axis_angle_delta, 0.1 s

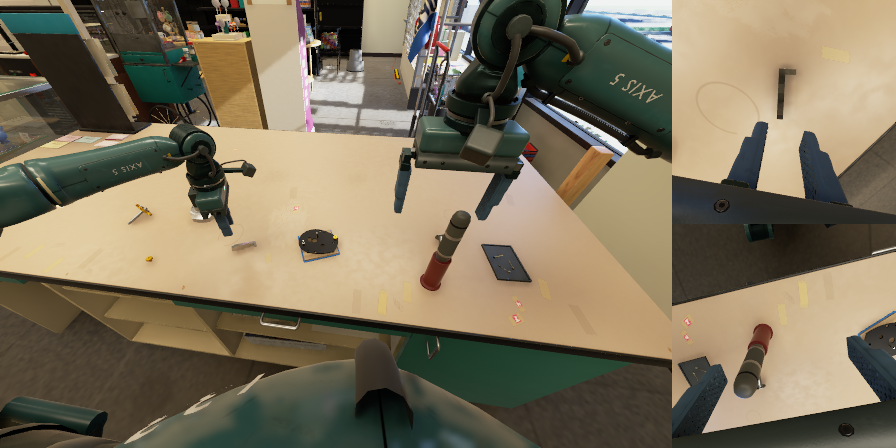R 403 -105 275, 0 0 -100, 0 100 0, 110. L 490 331 94, -2 0 -100, -92 -40 1, 30. Base. Camera 111 11 500, 72 10 -69, 14 -99 0

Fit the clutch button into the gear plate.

left position: 0.2 0.2 -2.2; rotation: 0.00 0.00 1.00 8.6
